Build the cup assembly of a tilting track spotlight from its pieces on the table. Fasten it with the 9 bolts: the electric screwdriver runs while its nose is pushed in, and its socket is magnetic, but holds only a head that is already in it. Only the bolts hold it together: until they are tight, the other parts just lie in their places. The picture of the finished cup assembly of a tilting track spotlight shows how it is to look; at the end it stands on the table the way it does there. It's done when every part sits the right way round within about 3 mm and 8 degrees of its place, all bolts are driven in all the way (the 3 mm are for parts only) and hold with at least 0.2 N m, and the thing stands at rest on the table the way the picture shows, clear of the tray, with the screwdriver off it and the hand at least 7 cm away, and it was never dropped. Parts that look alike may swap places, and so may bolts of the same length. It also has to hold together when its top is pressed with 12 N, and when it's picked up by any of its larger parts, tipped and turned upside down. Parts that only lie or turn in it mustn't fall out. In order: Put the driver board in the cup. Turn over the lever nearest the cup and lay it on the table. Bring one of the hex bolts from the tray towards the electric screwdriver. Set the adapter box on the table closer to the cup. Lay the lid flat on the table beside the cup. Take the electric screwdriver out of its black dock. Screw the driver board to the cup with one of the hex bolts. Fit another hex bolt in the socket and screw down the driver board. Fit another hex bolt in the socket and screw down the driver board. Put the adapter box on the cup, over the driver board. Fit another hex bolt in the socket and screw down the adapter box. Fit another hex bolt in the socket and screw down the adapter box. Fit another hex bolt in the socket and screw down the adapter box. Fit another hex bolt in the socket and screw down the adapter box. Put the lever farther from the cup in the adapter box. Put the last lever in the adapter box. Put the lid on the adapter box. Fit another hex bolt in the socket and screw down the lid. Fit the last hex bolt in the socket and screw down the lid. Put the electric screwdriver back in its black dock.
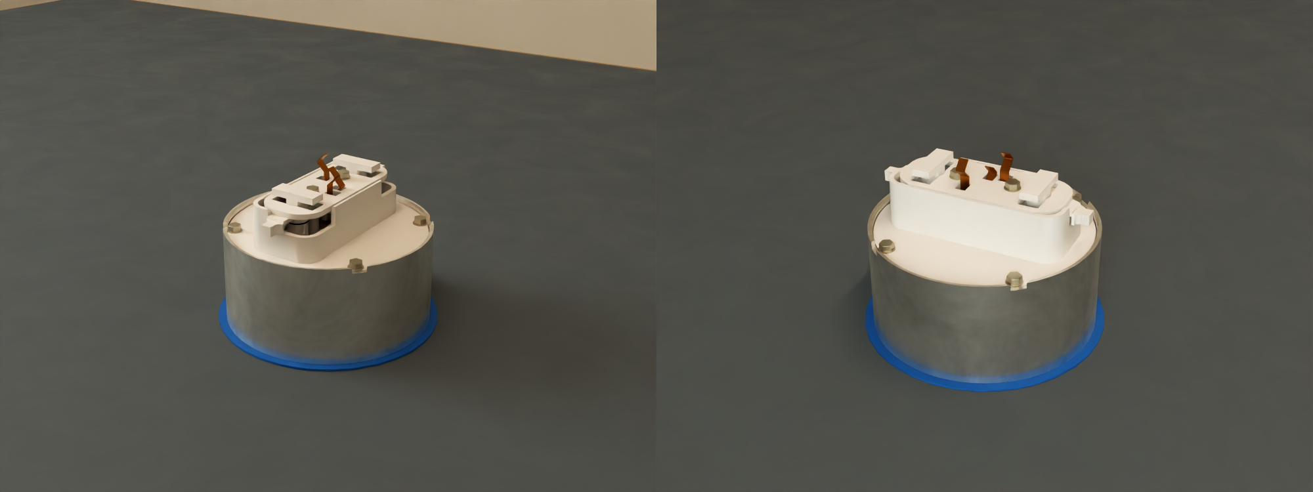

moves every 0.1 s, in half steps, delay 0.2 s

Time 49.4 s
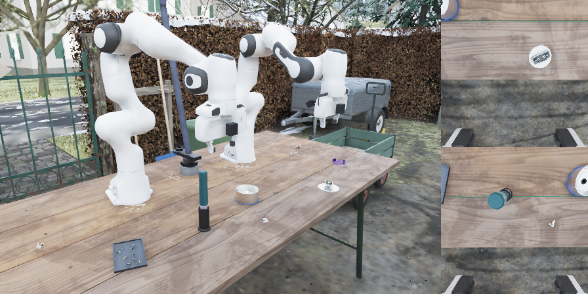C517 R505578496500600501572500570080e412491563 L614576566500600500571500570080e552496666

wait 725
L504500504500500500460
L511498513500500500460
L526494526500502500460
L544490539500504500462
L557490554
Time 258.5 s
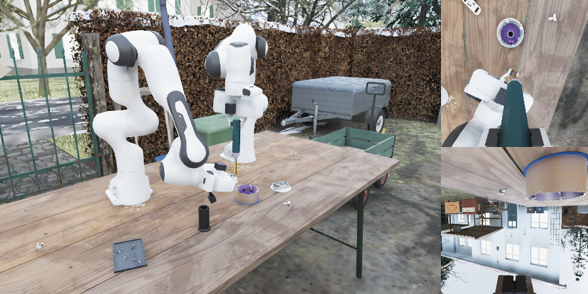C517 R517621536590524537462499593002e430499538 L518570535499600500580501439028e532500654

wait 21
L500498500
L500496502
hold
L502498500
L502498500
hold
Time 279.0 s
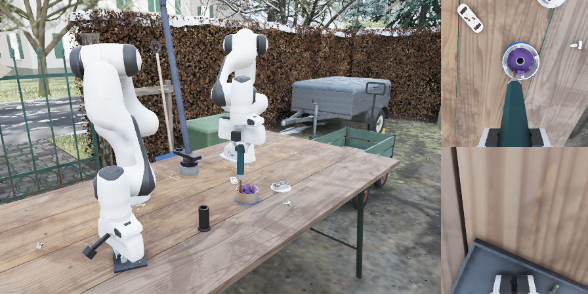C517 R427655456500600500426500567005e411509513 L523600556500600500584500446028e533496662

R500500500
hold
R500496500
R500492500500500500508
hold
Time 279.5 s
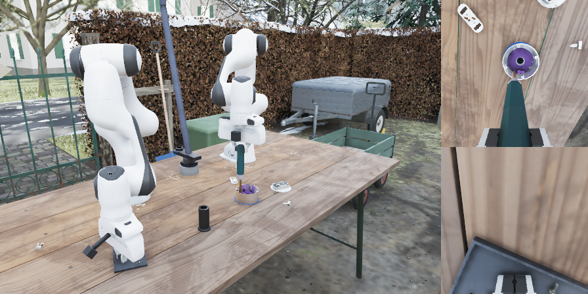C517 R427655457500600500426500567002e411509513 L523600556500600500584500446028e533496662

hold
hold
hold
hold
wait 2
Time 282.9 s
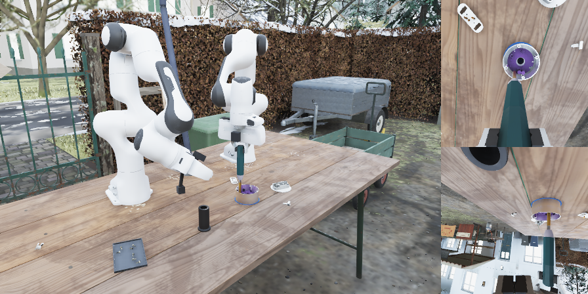C517 R498610519580550533458508590002e419492564 L523601556500600500584500446028e533496662

R560534560521504477500
R549534547517504481500
R538526534513502485500e523528415
R521516517
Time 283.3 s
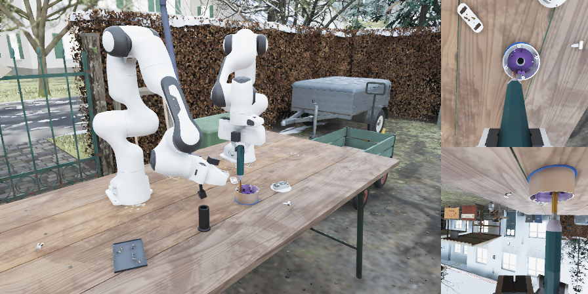C517 R512616533589529536462502592002e426496544 L523601557500600500584500446028e533496662

hold
R502502500500500500500
R500502502
R500500502
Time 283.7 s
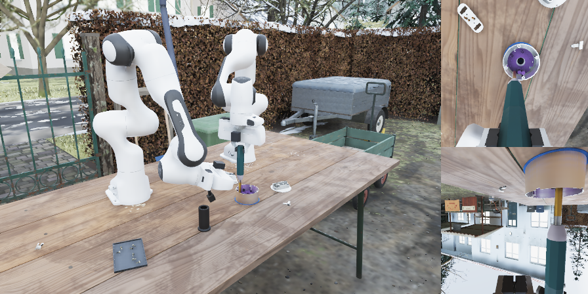C517 R516619536590524537462500593002e428498537 L523601557500600500584500446028e533496662

hold
hold
hold
hold
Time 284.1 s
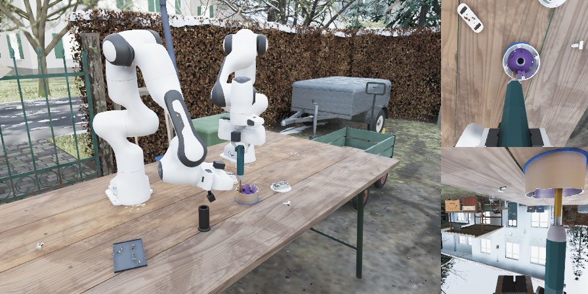C517 R516619536590523536463500593002e428498538 L523601556500600500584500446028e533496662

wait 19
L502498502
L502500502
hold
L500502500
hold
L500500500
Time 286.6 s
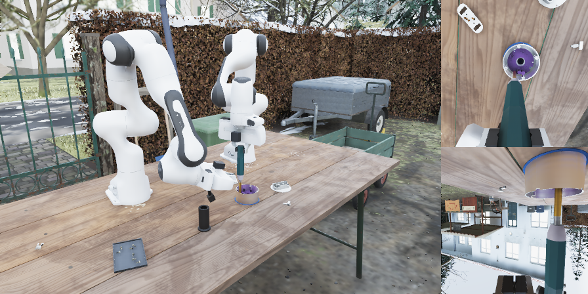C517 R516619536590523536463500593002e428498538 L523601557500600500584500446028e533496662

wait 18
L500502500
L500504500
L500506500
L500508500
hold
hold
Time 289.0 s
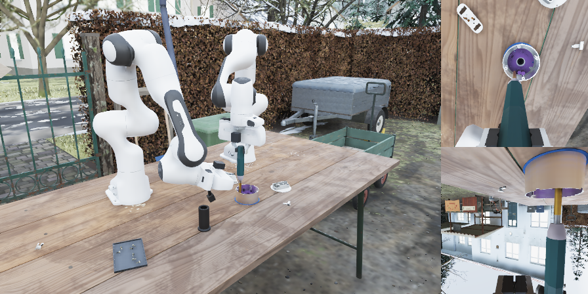C517 R516619536590523536463500593002e428498538 L523602557500600500584500446028e533496662

hold
hold
L500506500
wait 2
L500506502
hold
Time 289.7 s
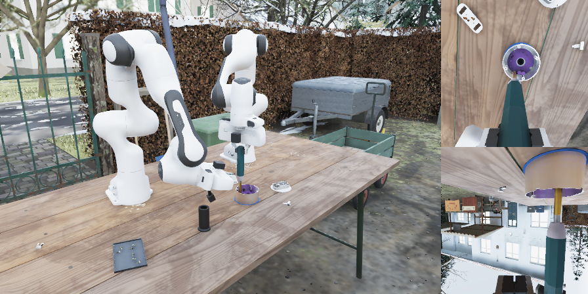C517 R516619536590523536463500593002e428498538 L523602556500600500584500446028e533496662

hold
L500508502
hold
hold
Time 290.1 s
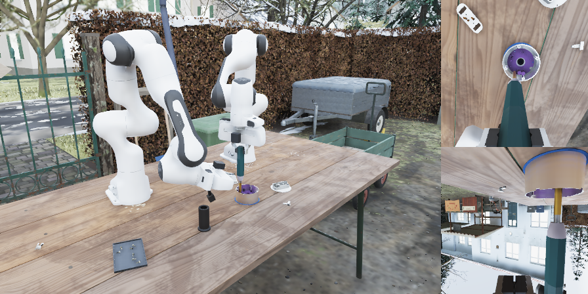C517 R516619536590523536463500593002e428498538 L523602557500600500584500446028e533496662

hold
L500508500
hold
hold
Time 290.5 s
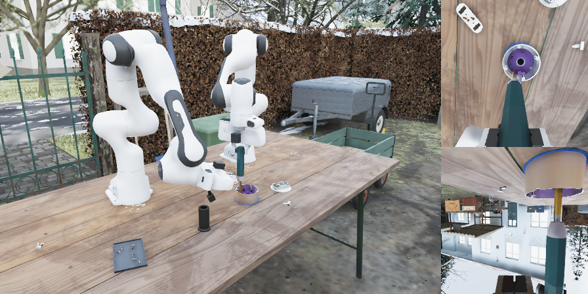C517 R516619536590523536463500593002e428498538 L523602557500600500584500446028e533496662

hold
hold
hold
L502508500
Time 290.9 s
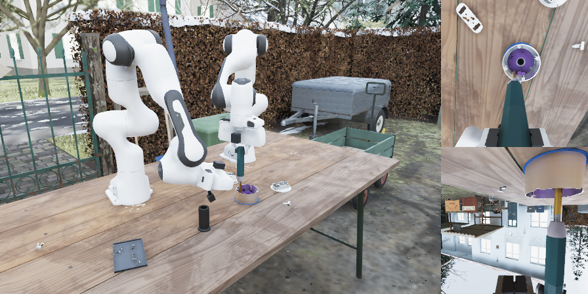C517 R516619536590523536463500593002e428498538 L523602557500600500584500446028e533496662

hold
L500508500
hold
L500508502
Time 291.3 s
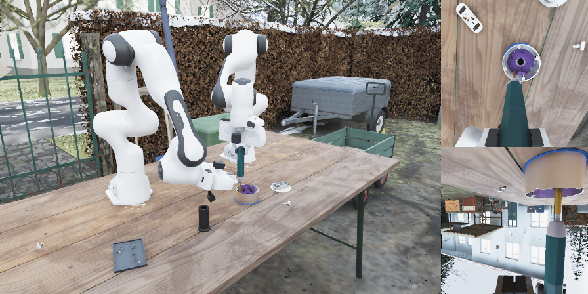C517 R516619536590523536463500593002e428498538 L523603556499600500584501446028e533496661

hold
hold
L500508500
hold
